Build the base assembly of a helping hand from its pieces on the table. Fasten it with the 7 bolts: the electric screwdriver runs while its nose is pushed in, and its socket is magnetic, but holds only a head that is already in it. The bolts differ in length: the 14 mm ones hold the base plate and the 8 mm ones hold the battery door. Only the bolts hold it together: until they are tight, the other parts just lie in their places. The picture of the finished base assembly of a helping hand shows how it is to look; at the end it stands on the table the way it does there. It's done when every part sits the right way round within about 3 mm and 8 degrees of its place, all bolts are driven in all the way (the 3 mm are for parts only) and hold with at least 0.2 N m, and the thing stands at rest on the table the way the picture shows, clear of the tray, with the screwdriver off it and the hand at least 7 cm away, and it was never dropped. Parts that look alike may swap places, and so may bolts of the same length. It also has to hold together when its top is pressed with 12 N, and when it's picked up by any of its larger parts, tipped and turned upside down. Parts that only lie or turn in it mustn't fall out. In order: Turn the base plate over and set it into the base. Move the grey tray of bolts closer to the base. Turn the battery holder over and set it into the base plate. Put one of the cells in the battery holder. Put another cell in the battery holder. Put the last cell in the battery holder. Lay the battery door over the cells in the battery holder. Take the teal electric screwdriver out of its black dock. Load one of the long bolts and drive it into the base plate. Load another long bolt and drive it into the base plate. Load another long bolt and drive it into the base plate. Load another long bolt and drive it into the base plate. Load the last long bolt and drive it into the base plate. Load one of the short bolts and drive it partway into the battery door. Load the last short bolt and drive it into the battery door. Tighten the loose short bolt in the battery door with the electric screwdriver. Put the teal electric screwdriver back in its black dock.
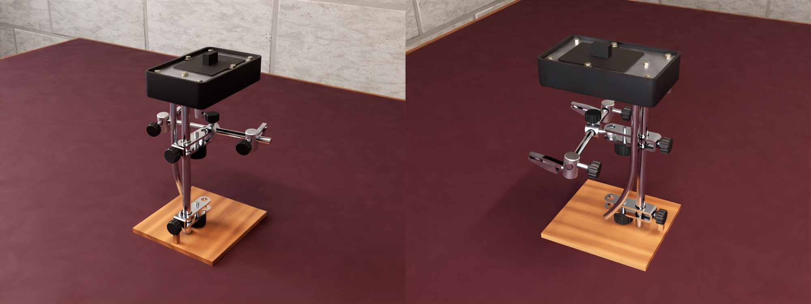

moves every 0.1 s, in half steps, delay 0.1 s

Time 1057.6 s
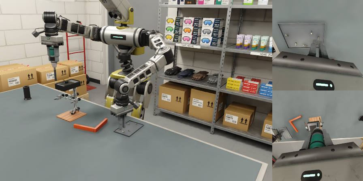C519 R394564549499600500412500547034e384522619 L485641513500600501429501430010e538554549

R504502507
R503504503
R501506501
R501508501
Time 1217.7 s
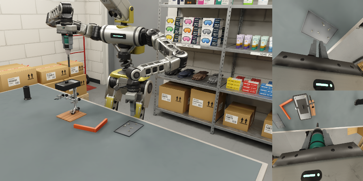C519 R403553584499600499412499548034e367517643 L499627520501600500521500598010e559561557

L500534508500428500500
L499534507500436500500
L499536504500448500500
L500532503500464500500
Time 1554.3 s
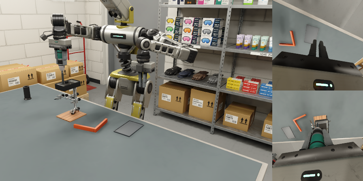C519 R405567543499600500412499547034e390528613 L510592532501600500588499452010e572555564

hold
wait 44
R500500500
R501502499
R501504499
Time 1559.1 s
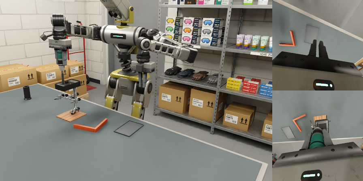C519 R405568543499600500412499547034e391528612 L510592532501600500588499452010e572555564

R500506500
R500506500
R500506500
R500504500
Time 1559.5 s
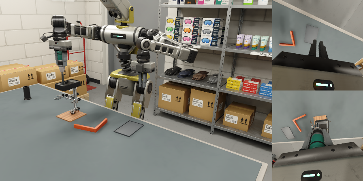C519 R405569543499600500412499547034e391529612 L510592532501600500588499452010e572555564

R500504500
R500498500
hold
hold
hold
hold
hold
hold
hold
R500500500
hold
R500502500
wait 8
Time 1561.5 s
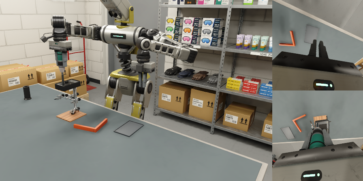C519 R405569543499600500412499547034e391529612 L510592532501600500588499452010e572555564

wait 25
R500500500
R500496500
R499488501
R497478503
R492474506499500499500
R482480513
R472488518
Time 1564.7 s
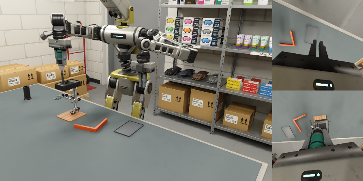C519 R405566544499600500412499547034e390527613 L510592532501600500588499452010e572555564

R467496523
R467500523
R474506519
R483508512
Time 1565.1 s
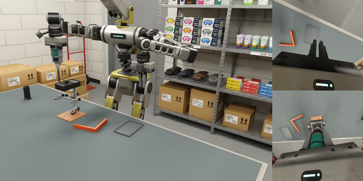C519 R398565548499600499412500547034e384527617 L510592532501600500588499452010e572555564

R493508507
R497506503
hold
hold
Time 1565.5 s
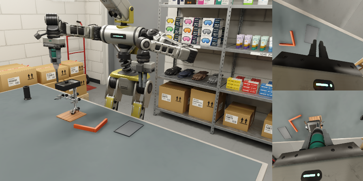C519 R396567550500600499412500547034e382529619 L510592532501600500588499452010e572555564

hold
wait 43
R500500500
R499504499
R499506499
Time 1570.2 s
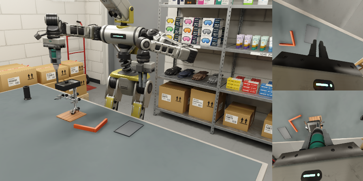C519 R396568550500600499412500547034e382529619 L510592532501600500588499452010e572555564

R500506500
R501504501
R501504501
R500506500
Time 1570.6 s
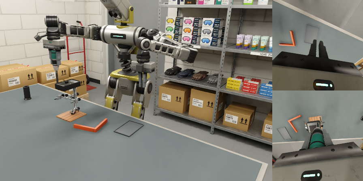C519 R396569550499600499412500547034e381529619 L510592532501600500588499452010e572555564

R500506500
R500498500
hold
hold
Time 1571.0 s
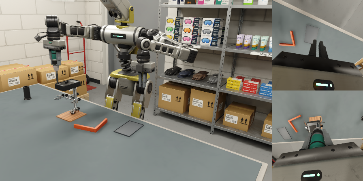C519 R396569550499600500412500547034e381530619 L510592532501600500588499452010e572555564

hold
hold
hold
hold
hold
R500500500
hold
R500502500
hold
hold
R500500500
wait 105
R500498500
R499494501
R499486501
R496478504
